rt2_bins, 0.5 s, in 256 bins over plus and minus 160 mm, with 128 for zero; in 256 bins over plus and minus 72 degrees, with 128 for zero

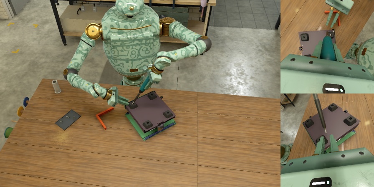R 473 -67 182, 1 81 -59, 100 -1 0, 18. L 470 55 316, 0 -47 -88, -99 -15 8, 31. Base. Camera 1527 -39 1385, -68 4 -73, 9 100 -3

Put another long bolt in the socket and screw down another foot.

0 117 45 108 106 137 118 226 85 153 129 156 119 87 205 128 128 128
